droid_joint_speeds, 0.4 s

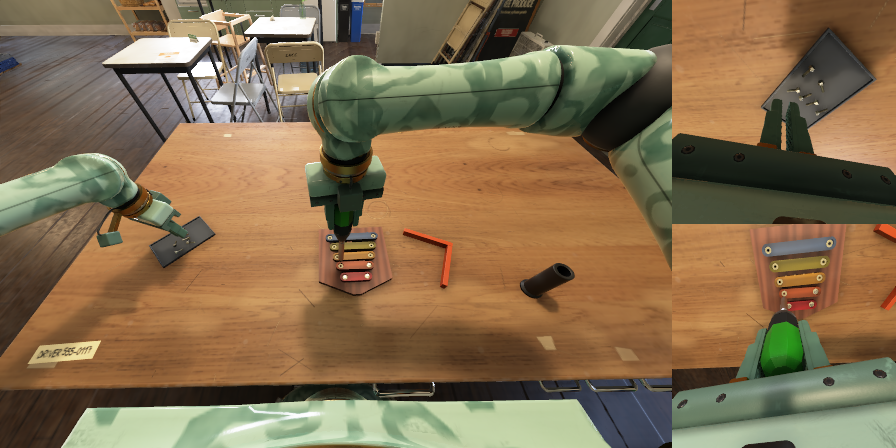R joints 109 17 -94 107 130 -104 112, 421 -17 214, 1 1 -100, 17 -98 0, 34. L joints 78 70 -82 98 105 -81 32, 499 394 73, 13 -9 -99, 34 94 -4, 7. Torso joints 274. Base. Camera 167 -1 540, 60 -1 -80, -1 -100 0

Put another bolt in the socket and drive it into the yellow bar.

[0.00, 0.00, 0.00, 0.00, 0.00, 0.00, 0.00, 1.00, 0.12, -0.19, -0.08, -0.56, 0.23, -0.38, 1.07, 0.92, 0.000, 0.000, 0.000, 0.000]
